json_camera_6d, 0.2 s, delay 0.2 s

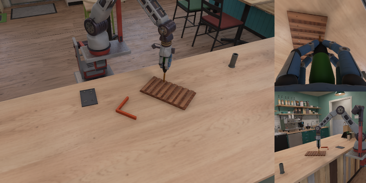R 174 -158 1363, 5 74 67, 42 -62 66, 7, tips 20 -10 145, 18 13 146, -18 13 145, -18 -12 145. Base. Camera 928, 0 -75 -66
{"arm": {"position": [0.174, -0.158, 1.363], "rotation": [-0.908, -0.246, 0.338, 0.415, -0.624, 0.662], "gripper": 0.007, "thumb": [0.020, -0.010, 0.145], "index": [0.018, 0.013, 0.146], "middle": [-0.018, 0.013, 0.145], "ring": [-0.018, -0.012, 0.145]}, "base": [0.000, 0.000, 0.000]}

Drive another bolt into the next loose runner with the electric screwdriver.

{"arm": {"position": [0.174, -0.155, 1.366], "rotation": [-0.908, -0.246, 0.338, 0.415, -0.623, 0.663], "gripper": 0.000, "thumb": [0.018, 0.001, 0.140], "index": [0.019, -0.008, 0.137], "middle": [-0.017, -0.008, 0.134], "ring": [-0.017, 0.010, 0.134]}, "base": [0.000, 0.000, 0.000]}
